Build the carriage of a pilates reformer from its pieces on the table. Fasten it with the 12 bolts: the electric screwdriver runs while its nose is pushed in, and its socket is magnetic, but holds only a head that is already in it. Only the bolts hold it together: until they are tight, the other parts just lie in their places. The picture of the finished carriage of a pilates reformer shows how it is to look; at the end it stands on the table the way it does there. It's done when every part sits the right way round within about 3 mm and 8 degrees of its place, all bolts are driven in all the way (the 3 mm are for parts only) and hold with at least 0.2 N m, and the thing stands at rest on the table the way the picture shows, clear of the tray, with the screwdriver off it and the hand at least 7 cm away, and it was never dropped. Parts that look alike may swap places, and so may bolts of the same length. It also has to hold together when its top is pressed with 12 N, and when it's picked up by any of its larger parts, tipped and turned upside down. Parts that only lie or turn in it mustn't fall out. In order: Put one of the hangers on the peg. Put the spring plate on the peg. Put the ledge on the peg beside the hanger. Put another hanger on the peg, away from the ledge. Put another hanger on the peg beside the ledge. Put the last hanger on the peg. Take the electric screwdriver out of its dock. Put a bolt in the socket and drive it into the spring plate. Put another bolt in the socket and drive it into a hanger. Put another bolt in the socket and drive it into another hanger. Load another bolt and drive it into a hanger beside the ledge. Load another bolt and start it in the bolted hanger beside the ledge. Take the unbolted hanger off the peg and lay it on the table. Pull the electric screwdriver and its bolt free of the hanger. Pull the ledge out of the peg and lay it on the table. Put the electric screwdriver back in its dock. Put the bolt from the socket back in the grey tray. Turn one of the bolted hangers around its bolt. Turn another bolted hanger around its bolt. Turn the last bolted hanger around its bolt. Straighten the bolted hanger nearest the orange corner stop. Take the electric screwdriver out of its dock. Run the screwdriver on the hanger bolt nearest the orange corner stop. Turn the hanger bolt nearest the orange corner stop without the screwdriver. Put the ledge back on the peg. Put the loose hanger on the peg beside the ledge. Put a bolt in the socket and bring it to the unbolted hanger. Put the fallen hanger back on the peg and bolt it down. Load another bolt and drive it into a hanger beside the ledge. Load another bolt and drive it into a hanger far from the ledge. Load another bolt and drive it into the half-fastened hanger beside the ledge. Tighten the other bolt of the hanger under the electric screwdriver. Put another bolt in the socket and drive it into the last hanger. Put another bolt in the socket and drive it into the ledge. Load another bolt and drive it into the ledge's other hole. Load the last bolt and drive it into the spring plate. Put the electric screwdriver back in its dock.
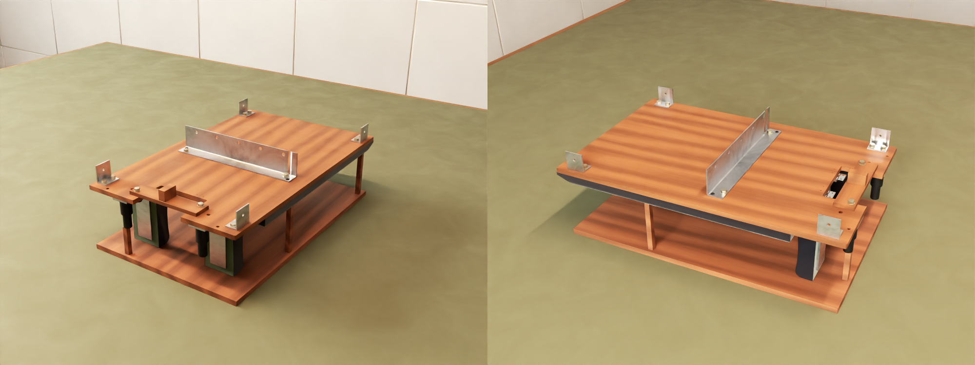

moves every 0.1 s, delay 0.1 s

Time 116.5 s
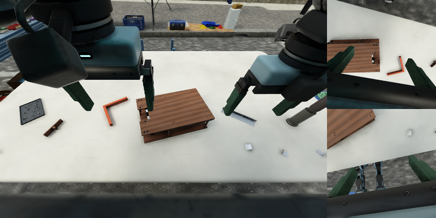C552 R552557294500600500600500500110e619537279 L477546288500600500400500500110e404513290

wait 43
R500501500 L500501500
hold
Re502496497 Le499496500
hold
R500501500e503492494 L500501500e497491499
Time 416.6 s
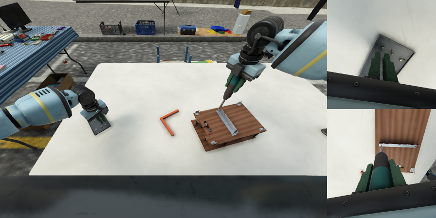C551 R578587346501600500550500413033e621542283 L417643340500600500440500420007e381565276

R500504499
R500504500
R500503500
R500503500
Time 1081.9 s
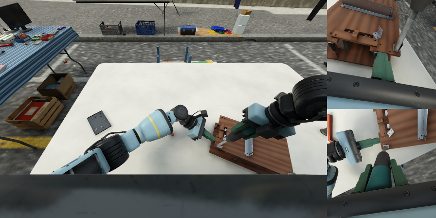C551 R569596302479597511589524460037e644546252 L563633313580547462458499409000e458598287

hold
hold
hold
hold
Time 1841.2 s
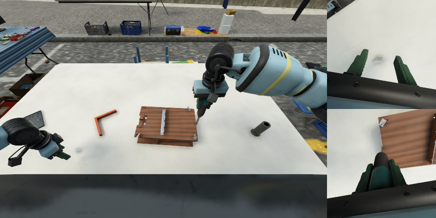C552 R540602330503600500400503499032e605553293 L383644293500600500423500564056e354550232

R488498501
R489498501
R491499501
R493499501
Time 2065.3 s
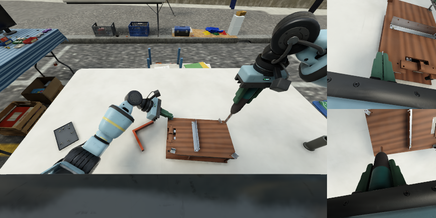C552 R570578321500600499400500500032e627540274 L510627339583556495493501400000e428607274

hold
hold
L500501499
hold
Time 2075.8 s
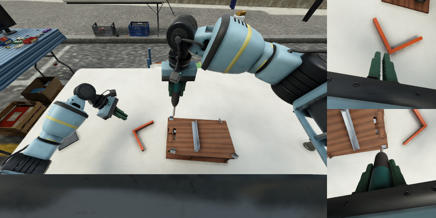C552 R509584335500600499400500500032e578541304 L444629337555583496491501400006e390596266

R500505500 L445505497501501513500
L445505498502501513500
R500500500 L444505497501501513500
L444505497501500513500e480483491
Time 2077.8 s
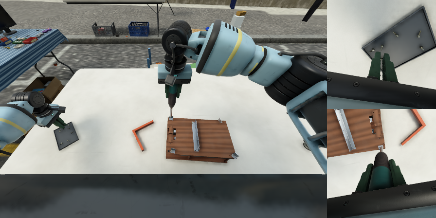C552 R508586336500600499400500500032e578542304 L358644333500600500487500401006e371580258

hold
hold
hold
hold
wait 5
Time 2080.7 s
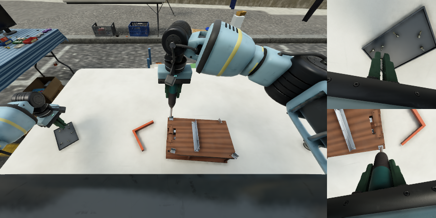C552 R508586336500600499400500500032e578542304 L358644334500600500487500401006e371580258

hold
hold
hold
hold
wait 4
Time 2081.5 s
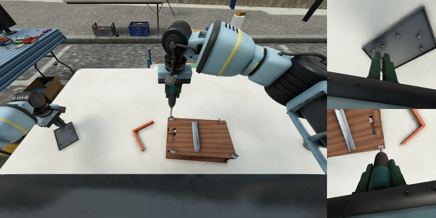C552 R508586336500600499400500500032e578542304 L358644334500600500487500401006e371580258

hold
hold
hold
hold
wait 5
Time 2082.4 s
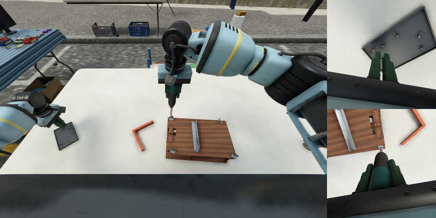C552 R508586336500600499400500500032e578542304 L358644334500600500487500401006e371580258

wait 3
R500500499
R500501498
R499503497
R499504496
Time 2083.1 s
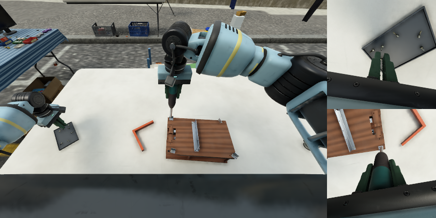C552 R508587335500600500400500500032e578542304 L358644334500600500487500401006e371580258

R499504496
R499504497
R499504498
R500504498
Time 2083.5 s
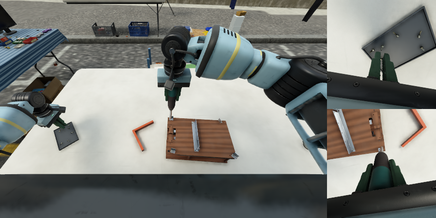C552 R508589334500600500400500500032e578544304 L358644334500600500487500401006e371580258

R500504498
R500504499
R500503500
R500502500
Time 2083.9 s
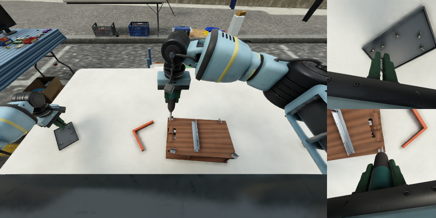C552 R508591333500600500400500500032e578545304 L358644334500600500487500401006e371580258

R500502500
R500502500
R500501500
R500500500
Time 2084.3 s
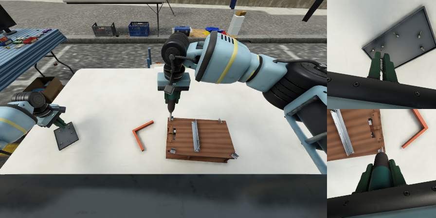C552 R508593333500600499400500500032e578545304 L358644334500600500487500401006e371580258

R500500500
R500501500
R500501500
R500499500
hold
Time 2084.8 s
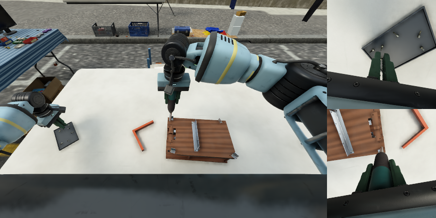C552 R508593334500600499400500500032e578546304 L358644334500600500487500401006e371581258

hold
hold
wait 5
R500498500
R500495500
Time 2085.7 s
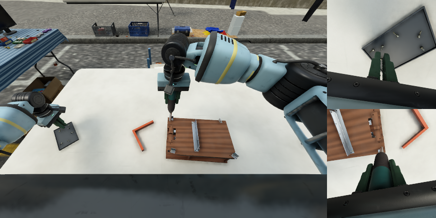C552 R508593334500600499400500500032e578545304 L358644334500600500487500401006e371580258

R500491500
R500485501
R500483503
R500487504
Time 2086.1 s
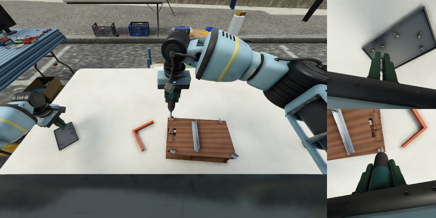C552 R508588334500600499400500500032e578543304 L358644334500600500487500401006e371580258

R500494505
R500497504
hold
R500498501
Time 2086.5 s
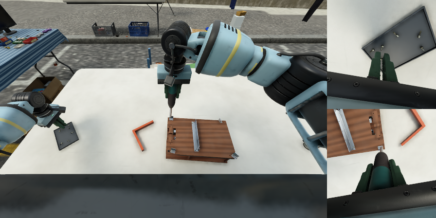C552 R508586336500600499400500500032e577542304 L358644334500600500487500401006e371580258

hold
hold
hold
hold
hold
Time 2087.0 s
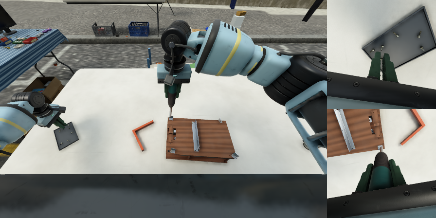C552 R508586336500600499400500500032e577542304 L358644334500600500487500401006e371580258

hold
hold
hold
hold
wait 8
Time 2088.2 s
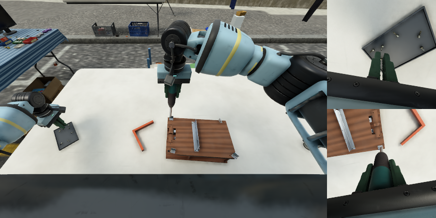C552 R508586336500600499400500500032e577542304 L358644334500600500487500401006e371580258

hold
hold
hold
hold
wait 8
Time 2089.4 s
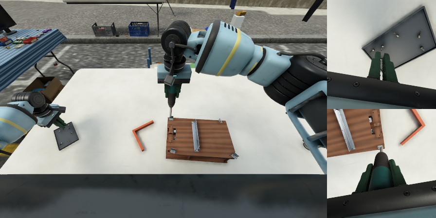C552 R508586336500600499400500500032e577542304 L358644334500600500487500401006e371580258

hold
hold
hold
hold
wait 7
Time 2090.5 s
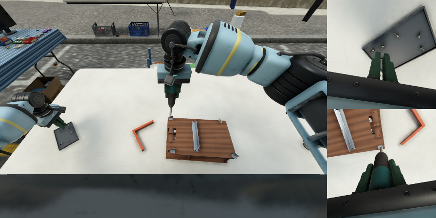C552 R508586336500600499400500500032e577542304 L358644334500600500487500401006e371580258

hold
hold
hold
hold
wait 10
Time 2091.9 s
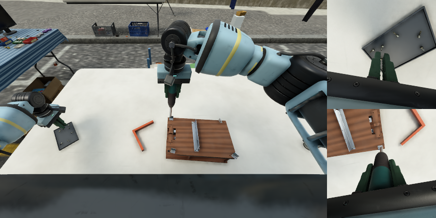C552 R508586336500600499400500500032e577542304 L358644334500600500487500401006e371580258

hold
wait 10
R500500500
R500502502
R501503503
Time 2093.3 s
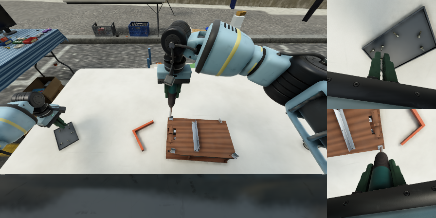C552 R508587336500600499400500500032e577542304 L358644334500600500487500401006e371580258

R500504502
R500505500
R500505500
R500504500
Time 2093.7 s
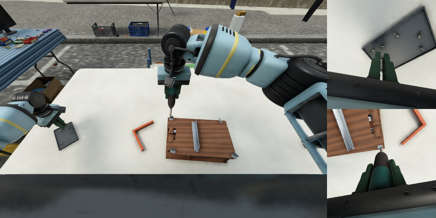C552 R508589337500600500400500500032e577543304 L358644333500600500487500401006e371580258

R500504500
R500503500
R500502501
R500502501
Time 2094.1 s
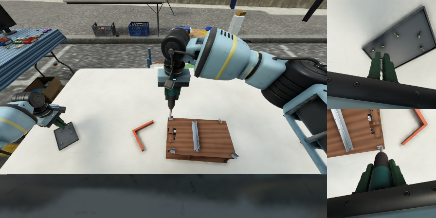C552 R508591337500600499400500500032e577544304 L358644334500600500487500401006e371580258

R500502501
R500501500
R500501500
R500501500
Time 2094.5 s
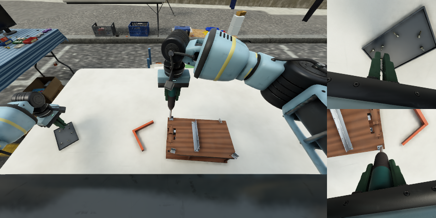C552 R508592337500600499400500500032e577545304 L358644334500600500487500401006e371580258

R500501500
R500502500
R500502500
R500501500
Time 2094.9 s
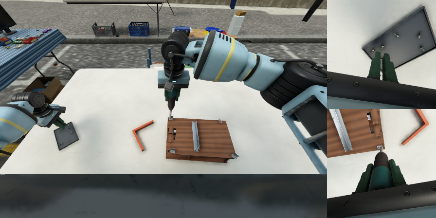C552 R508593337500600499400500500032e577545304 L358644334500600500487500401006e371580258

R500501500
R500502500
hold
R500501500
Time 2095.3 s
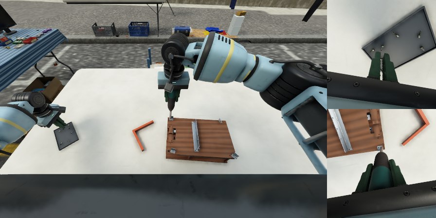C552 R508594337500600499400500500032e577546304 L358644334500600500487500401006e371580258

R500499500
hold
hold
hold
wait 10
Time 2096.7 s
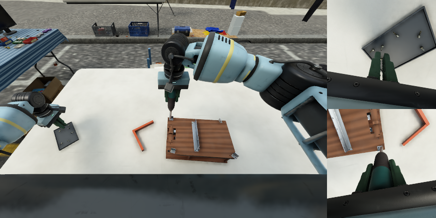C552 R508594337500600499400500500032e577546304 L358644334500600500487500401006e371580258

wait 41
R500501500
R500505500
R500507499
R500507499
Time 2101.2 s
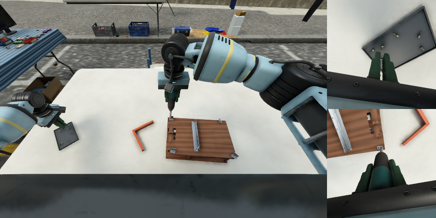C552 R508595337500600499400500500032e577546304 L358644334500600500487500401006e371580258

R500505500500501500500
hold
hold
hold
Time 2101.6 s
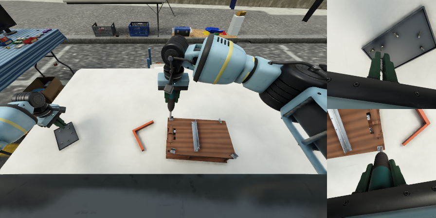C552 R508595337500600500400500500032e577547305 L358644334500600500487500401006e371581258

R501505500
hold
hold
R500504500500501500500
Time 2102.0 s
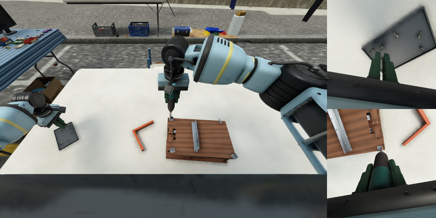C552 R508596337500600500400500500032e577547304 L358644334500600500487500401006e371581258

hold
hold
hold
R500505500
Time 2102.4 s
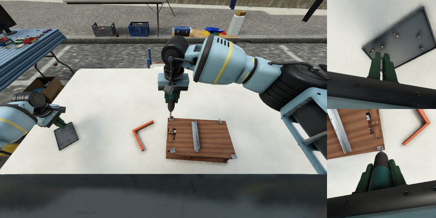C552 R508596337500600500400500501032e577547305 L358644334500600500487500401006e371581258

hold
hold
R500503500500501500500
R500499500
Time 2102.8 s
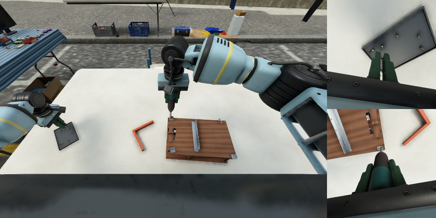C552 R508596337500600500400500502032e577547305 L358644334500600500487500401006e371581258

R500496500
R500497500
hold
R500498500
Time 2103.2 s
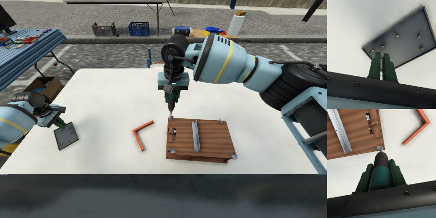C552 R508595337501600500400501502032e577546304 L358644334500600500487500401006e371580258

hold
hold
hold
hold
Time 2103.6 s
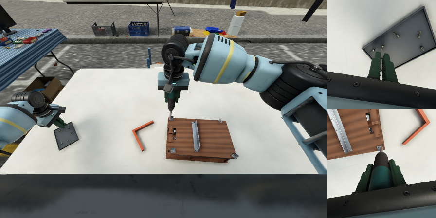C552 R508595337500600500400500502032e577546304 L358644334500600500487500401006e371580258

hold
hold
hold
hold
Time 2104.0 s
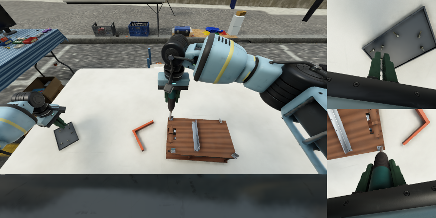C552 R508595337500600500400500502032e577546304 L358644334500600500487500401006e371580258

hold
hold
hold
hold
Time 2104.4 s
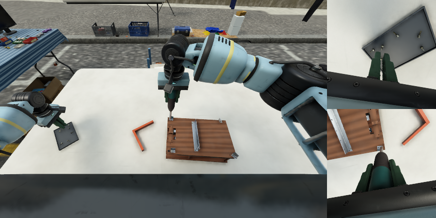C552 R508595337500600500400500502032e577546304 L358644334500600500487500401006e371580258

hold
hold
hold
hold
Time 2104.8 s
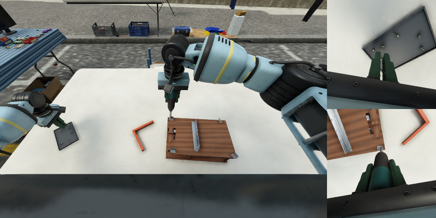C552 R508595337500600500400500502032e577546304 L358644334500600500487500401006e371580258

hold
hold
hold
hold
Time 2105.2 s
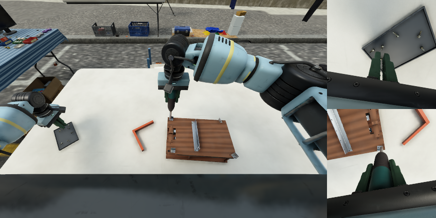C552 R508595337500600500400500502032e577546304 L358644334500600500487500401006e371580258

hold
hold
hold
hold
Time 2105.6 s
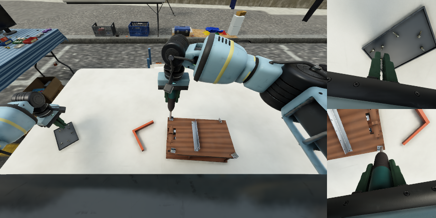C552 R508595337500600500400500502032e577546304 L358644334500600500487500401006e371580258

hold
hold
hold
hold
